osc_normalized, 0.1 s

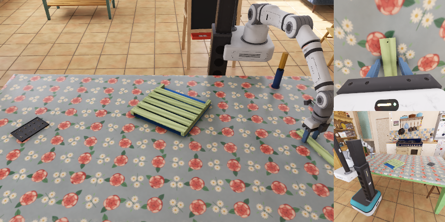R 229 -703 774, -1 0 -100, 89 45 -1, 52. Base. Camera -348 -1639 1672, -7 77 -64, 100 9 0

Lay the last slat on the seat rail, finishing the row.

[-0.001, -0.001, -0.008, 0.000, 0.000, 0.000, 0.05, 0.000, 0.000, 0.000]
